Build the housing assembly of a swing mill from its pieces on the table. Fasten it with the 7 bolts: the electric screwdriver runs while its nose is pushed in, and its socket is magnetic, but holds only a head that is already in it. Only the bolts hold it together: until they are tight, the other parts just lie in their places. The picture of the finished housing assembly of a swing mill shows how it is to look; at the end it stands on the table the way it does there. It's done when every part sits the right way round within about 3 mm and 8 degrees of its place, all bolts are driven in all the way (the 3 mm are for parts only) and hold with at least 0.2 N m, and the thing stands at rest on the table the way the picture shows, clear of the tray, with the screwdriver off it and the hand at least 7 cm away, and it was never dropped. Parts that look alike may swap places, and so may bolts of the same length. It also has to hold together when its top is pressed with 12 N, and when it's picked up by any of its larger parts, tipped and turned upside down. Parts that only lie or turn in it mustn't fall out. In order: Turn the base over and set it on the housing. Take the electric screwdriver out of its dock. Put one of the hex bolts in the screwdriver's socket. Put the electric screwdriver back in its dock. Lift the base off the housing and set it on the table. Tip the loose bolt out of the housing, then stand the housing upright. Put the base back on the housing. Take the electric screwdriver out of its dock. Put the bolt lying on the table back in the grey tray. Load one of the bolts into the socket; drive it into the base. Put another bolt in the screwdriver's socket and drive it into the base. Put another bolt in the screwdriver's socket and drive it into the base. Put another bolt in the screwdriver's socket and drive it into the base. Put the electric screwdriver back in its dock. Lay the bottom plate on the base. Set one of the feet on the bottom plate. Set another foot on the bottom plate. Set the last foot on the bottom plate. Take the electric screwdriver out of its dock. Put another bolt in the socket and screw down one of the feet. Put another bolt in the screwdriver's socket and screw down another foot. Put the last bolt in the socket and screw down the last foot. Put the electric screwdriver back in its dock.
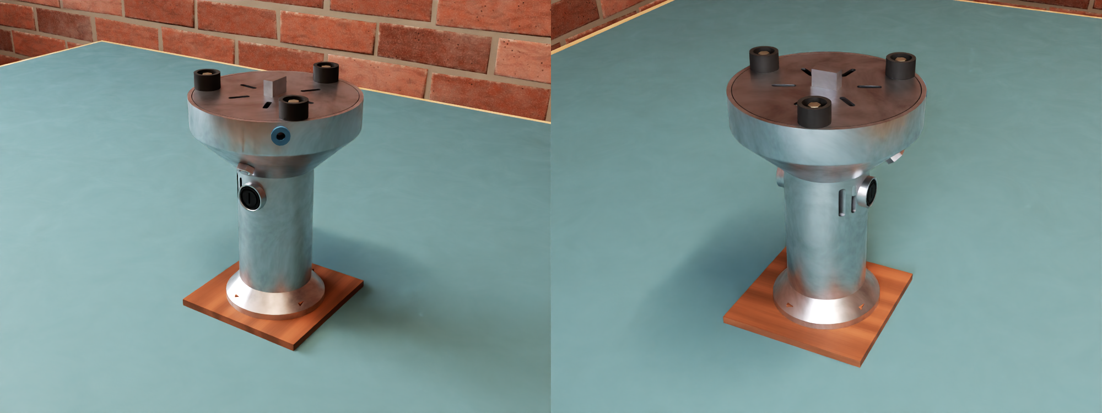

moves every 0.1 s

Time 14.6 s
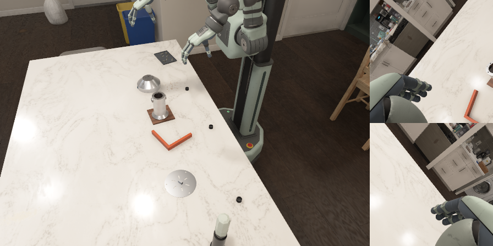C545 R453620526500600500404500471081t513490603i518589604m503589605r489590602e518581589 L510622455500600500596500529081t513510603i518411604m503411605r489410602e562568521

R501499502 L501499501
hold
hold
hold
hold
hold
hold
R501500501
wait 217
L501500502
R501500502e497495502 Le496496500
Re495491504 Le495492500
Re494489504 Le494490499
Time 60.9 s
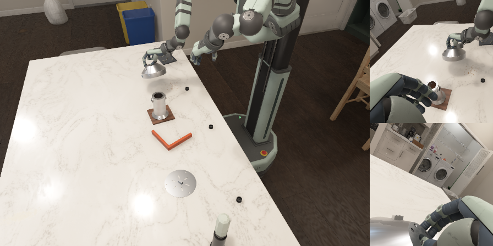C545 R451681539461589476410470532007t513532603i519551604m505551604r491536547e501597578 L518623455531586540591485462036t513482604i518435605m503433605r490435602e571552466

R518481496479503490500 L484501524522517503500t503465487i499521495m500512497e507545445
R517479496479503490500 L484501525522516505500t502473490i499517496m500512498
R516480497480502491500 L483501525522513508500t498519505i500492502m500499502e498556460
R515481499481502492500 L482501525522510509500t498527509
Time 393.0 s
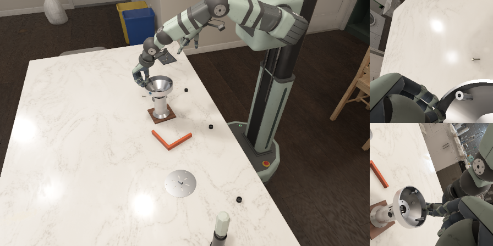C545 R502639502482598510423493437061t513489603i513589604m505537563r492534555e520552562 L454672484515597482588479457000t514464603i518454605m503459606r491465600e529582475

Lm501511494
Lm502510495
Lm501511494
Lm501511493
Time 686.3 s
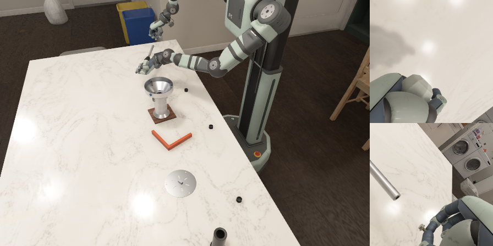C545 R457674597498600505400497502000t515535590i516545591m506538553r492536547e498557597 L431687542401485497515403479000t531448587i517470565m505473561r493476558e537659497

R499504483501504500500 L502496498504496511500
R499503484501504501500 L502496499504496511500
R499503486500504501500 L502496499504497511500
R499503488500503500500 L502496499504497510500
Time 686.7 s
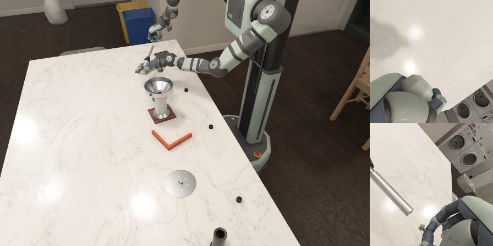C545 R456676590497600506400497508000t515535590i516545591m506538553r492536547e498560587 L432686541406469491533409475000t531448587i517470565m505473561r493476558e538660500

R499503491500502500500 L502497499503497508500
R499502493 L501497499502498506500
R500501495 L501498499502499503500
Rt502509494i502491494 L501498500501499501500
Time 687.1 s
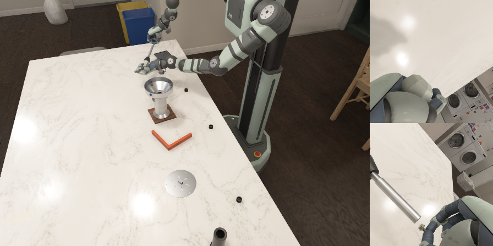C545 R455677588498600506401497510000t515535590i516545591m506538553r492536547e498562583 L432685541409461487541412474000t531448587i517470565m505473561r493476558e539661504

hold
Ri502491494
hold
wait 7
Rt501509494
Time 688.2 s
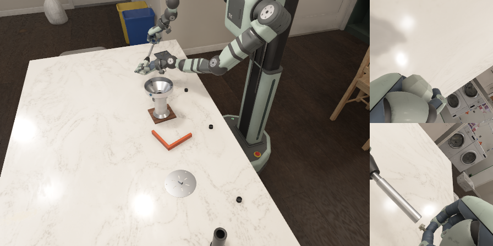C545 R455677588498600506401497510000t515535590i516545591m506538553r492536547e498562583 L432685541409461487541412475000t531448587i517470565m505473561r493476558e539661504

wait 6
Lm501490485
hold
hold
hold
hold
hold
Lm500490485
R501499499500499500500
R499499498498497499500
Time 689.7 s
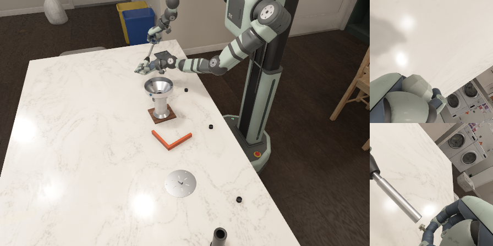C545 R455677587498600506400497509000t515535590i516545591m506538553r492536547e497562583 L432685541409461487541412474000t531448587i517470565m505473561r493476558e539661504

R498499496497495498500
R499500497
R500500498499499500500
R500499498
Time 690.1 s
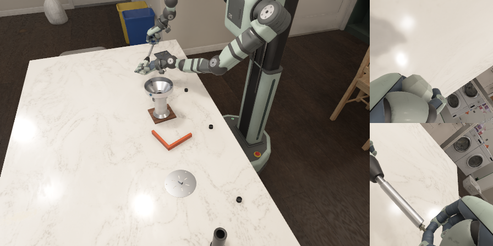C545 R454677587500600503400499504000t515535590i516545591m506538553r492536547e497561587 L432685541409461487541412475000t531448587i517470565m505473561r493476558e539661504

R500499499
R500500500
R500501500500500499500
R500500500501502497500
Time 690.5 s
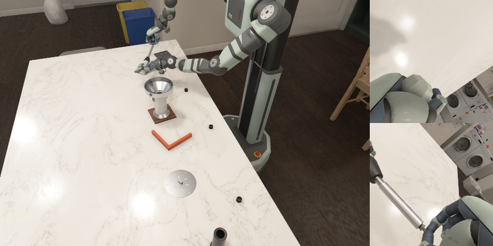C545 R454678586500600503400500504000t515535590i516545591m506538553r492536547e496562587 L432685541409461487541412475000t531448587i517470565m505473561r493476558e539661504

R501500500503503497500
R502499499506503503500 L502498499
R502498498507503510500
R503498498508502512500
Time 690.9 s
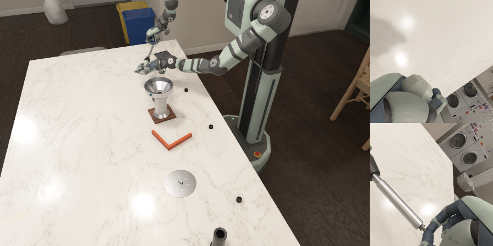C545 R453678587496599510401495509000t515535590i516545591m506538553r492536547e498563579 L432685541409461487541412475000t531448587i517470565m505473561r493476558e539661504

R503498498508502509500
R502498499504505498500
R501498499501507488500
R501499500498507484500
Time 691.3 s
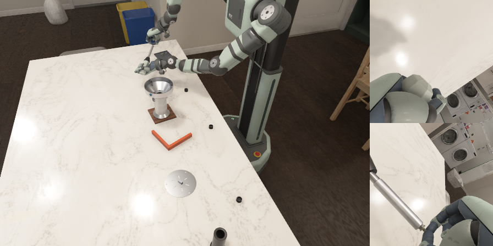C545 R454677586498598517401496515000t515535590i516545590m506538553r492536547e499564574 L432685541409461487541412474000t531448587i517470565m505473561r493476558e539661504

R501499500497505486500
R501498499500500498500
R501498498502497508500
R502499498502498507500
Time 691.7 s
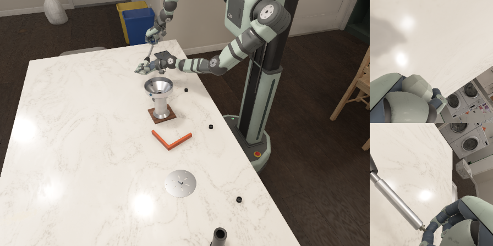C545 R454677587507598516402504518000t515535590i516545590m506538553r492536547e499563576 L432685541409461487541412475000t531448587i517470565m505473561r493476558e539661504

R502499499501499503500
hold
hold
hold
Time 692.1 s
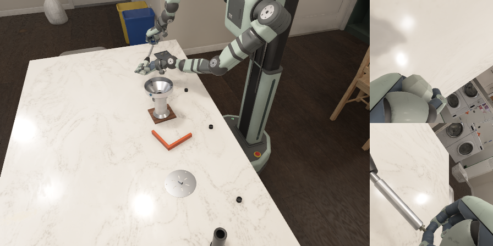C545 R454677586502598517401499517000t515535590i516545590m506538553r492536547e499564575 L432685541409461487541412475000t531448587i517470565m505473561r493476558e539661504

hold
hold
hold
hold
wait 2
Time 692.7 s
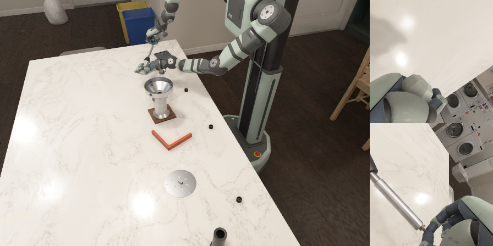C545 R454677586502598517401499517000t515535590i516545590m506538553r492536547e499564575 L432685541409461487541412475000t531448588i517470565m505473561r493476558e539661504

Lm500490485
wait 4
Lt498489494
hold
hold
hold
R502499501498499500500
R503498504496497501500
R503497504494495501500
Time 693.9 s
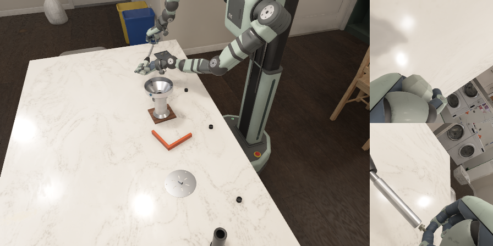C545 R454677587501599513401499513000t515535590i516545590m506538553r492536547e499563577 L432685541409461487541412474000t532448588i517470565m505473561r493476558e539661504

R502498503493494501500
R501499502492494501500 Lt497488492
R501500500493494500500
R501499500496496500500
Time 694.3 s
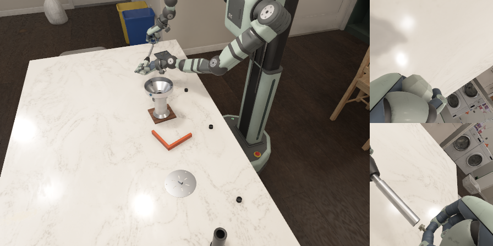C545 R454677588500600502400500505000t515535590i516545590m506538553r492536547e497561588 L432685541409461487541412475000t531448587i517470565m505473561r493476558e539661504

hold
hold
hold
hold
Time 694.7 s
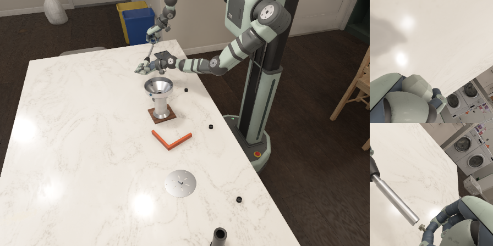C545 R454677587500600502400500504000t515535590i516545590m506538553r492536547e497561590 L432685541409461487541412474000t531448587i517470565m505473561r493476558e539661504

hold
hold
hold
hold
hold
hold
hold
hold
Lt497489493
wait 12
R502500498500501500500i502491495
R502500496499502500500
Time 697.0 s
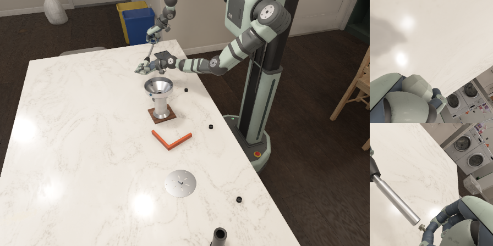C545 R454677587500600502400500505000t515535590i516544591m506538553r492536547e497561589 L432685541409461487541412475000t531448587i517470565m505473561r493476558e539661504

R502500495499502500500
Rt501510493
R501499498
R500499498
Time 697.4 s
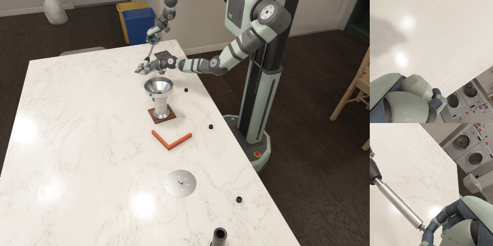C545 R454677586500600501400500507000t515535590i516544591m506538553r492536547e497561588 L432685541409461487541412475000t531448587i517470565m505473561r493476558e539661504

R500500499
R500500500
R500500500501502498500
R500500500502503495500
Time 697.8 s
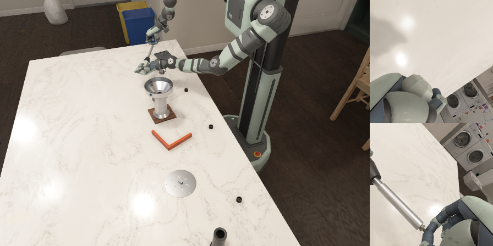C545 R454678586503600502400503509000t515535590i516544591m506538553r492536547e496562588 L432685541409461487541412475000t531448587i517470565m504473561r493476558e539661504

R501499499505503500500
R502499500507503509500
R503499499508502512500
R504499497508502511500
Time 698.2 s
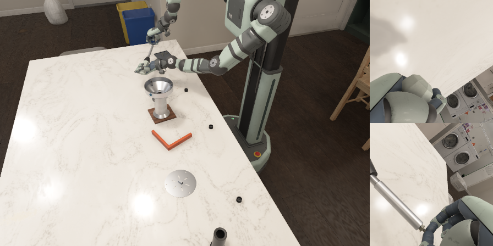C545 R453677586492599512401490512000t515535590i516544591m506538553r492536547e498564577 L432685541409461487541412475000t531448587i517470565m504473561r493476558e539661504

R503498497506504502500
R502498498502507490500
R501499500499507484500
R500499500497506484500
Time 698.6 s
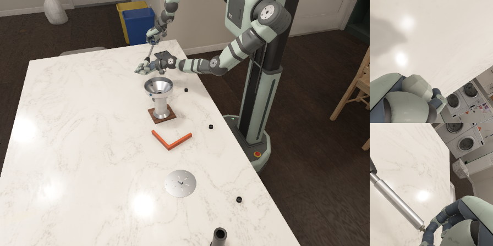C545 R454677586507599515402504521000t515535590i516544591m506538553r492536547e499564576 L432685541409461487541412475000t531448587i517470565m504473561r493476558e539661504

R501498499498502494500
R502498498501497507500 Lm501490486
R503499497502497508500
R503499497501499504500
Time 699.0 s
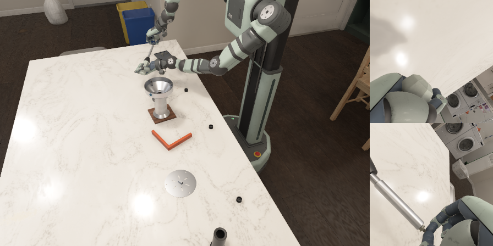C545 R455677586503599515402500520000t515535590i516544591m506538553r492536547e499563576 L432685540409461487541412474000t531448587i517470565m505473562r493476558e539661504

L501498500501500499500
hold
L501498501m500490485
hold
hold
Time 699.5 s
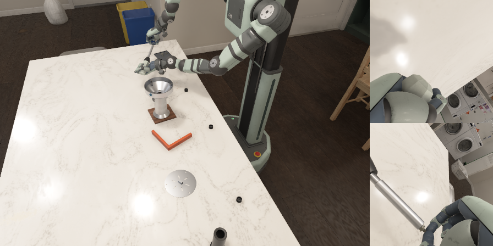C545 R455677586503599515402500520000t515535590i516544591m506538553r492536547e499564575 L432685541409461487541412474000t531448587i517470565m505473562r493476558e539661504

hold
hold
hold
hold
hold
Ri502492495
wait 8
R501498502500499500500t502510493
R503496507500497500500
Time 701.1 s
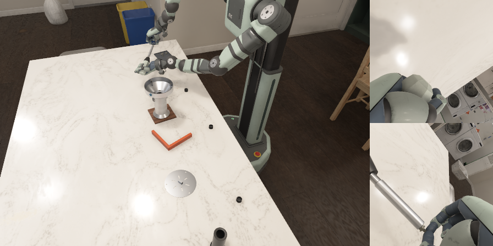C545 R454677586503599515402500519000t515535590i516544591m506538553r492536547e499563576 L432685541409461487541412474000t531448587i517470565m505473562r493476558e539661504

R504494512500496500500
R504494515500495500500
R504495514500493500500
R504495514501492500500
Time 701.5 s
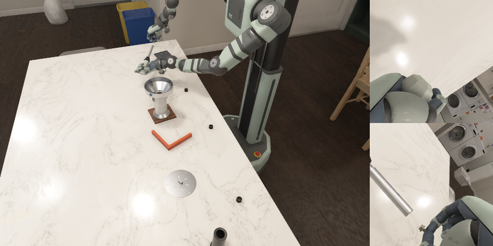C545 R456675592501599515401500511000t515535590i516544591m506538553r492536547e499560582 L432685541409461487541412474000t531448587i517470565m505473562r493476558e539661504

R503494514501492500500
R503494514500492500500
R504495514499493500500
R504496511500494500500
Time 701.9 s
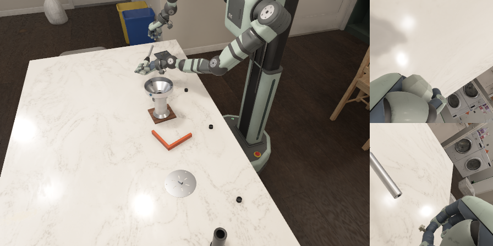C545 R456673597500599516400500500000t515535590i516544591m506538553r492536547e499557592 L432685541409461487541412474000t531448587i517470565m505473562r493476558e539661504

R503496507500496501500 Lm500491484
hold
hold
hold
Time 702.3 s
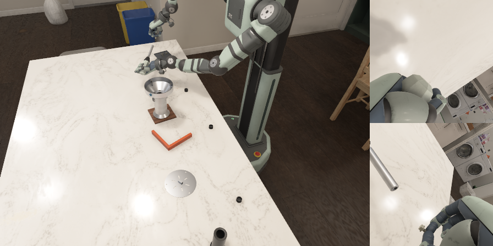C545 R457672600499599515400499495000t515535590i516544591m506538553r492536547e499557596 L432685541409461487541412474000t531448587i517470565m504473561r493476558e539661504

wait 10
Lm500490485
hold
hold
hold
Le493494497
Le489490494
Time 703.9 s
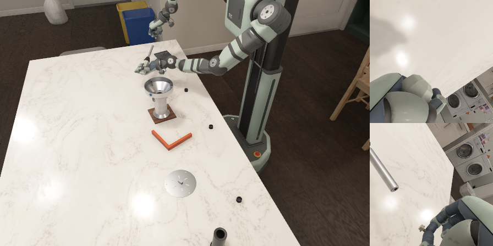C545 R457672600499599515400499495000t515535590i516544591m506538553r492536547e499557596 L432685541409461487541412474000t531448587i517470565m504473561r493476558e538660503

Le489490494
R501500497500501500500 L501500499502500500500e492493497
R500501492500503500500 L501502500504500499500
R499502486500505500500 L502504501505500499500
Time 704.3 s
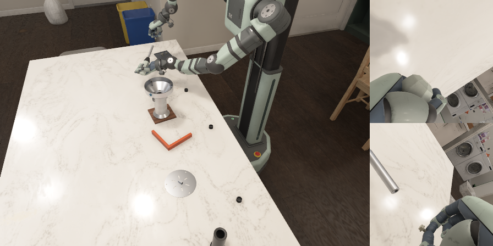C545 R456673599499599515400499497000t515535590i516544591m506538553r492536547e499557593 L432686541409461486541413473000t531448587i517470565m504473561r493476558e535657501

R498503480501506500500 L502506501506500499500m501490485
R497504479501507500500 L502507502507500499500
R499504481500506500500 L502507503507500499500
R499502485500504500500 L501505502505499500500
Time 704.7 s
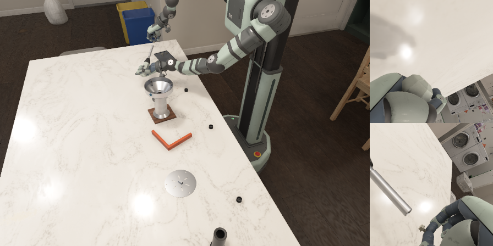C545 R455675590501599516400500507000t515535590i516544591m506538553r492536547e499560582 L432690542408464483540416464000t531448587i517470565m505473561r493476558e536658505

R500502489 L500503502504500500500
R500502493 L501502501503500499500
R501501497
L501499500
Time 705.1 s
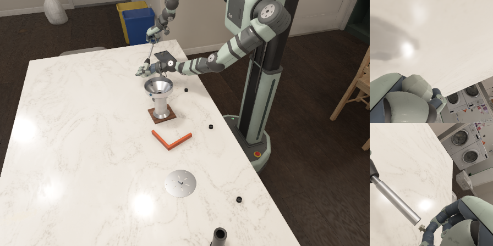C545 R454676587501599516400500508000t515535590i516544591m506538553r492536547e499562579 L432691542409464481541417461000t531448587i517470565m505473561r493476558e537658507

hold
Lm500490485
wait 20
R501499499
R500500498499500499500
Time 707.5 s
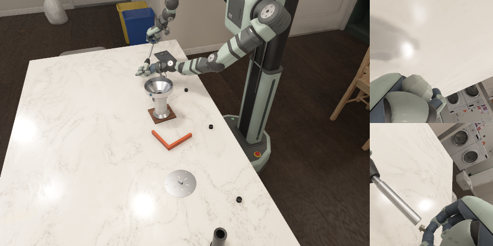C545 R454676587501599516400500508000t515535590i516544591m506538553r492536547e499562579 L432691543409464481541417462000t531448587i517470565m505473561r493476558e537658507

R499500496499500498500
R499500497
R501500498 L501498499501500500500
R501500499
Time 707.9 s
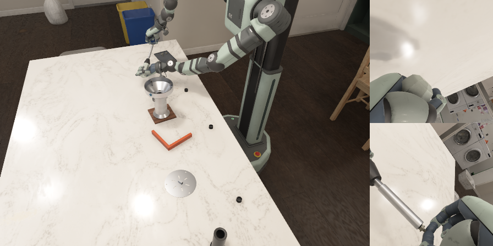C545 R454677586503599515400502508000t515535590i516544591m506538553r492536547e499562579 L432691543409464481541417462000t531448587i517470565m505473561r493476558e537658507

hold
R500500500t503510492
R500500500500501499500
R501500500501502497500
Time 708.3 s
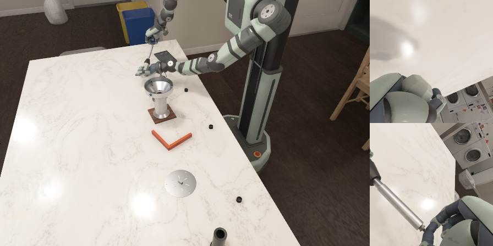C545 R453677586504599515400503509000t515535590i516544590m506538553r492536547e498562580 L432691542409464481541417462000t531448587i517470565m505473561r493476558e537658508

R501500500503504497500t502511493
R501500500505503502500
R501499499507501509500 L502498499
R502498498509500512500
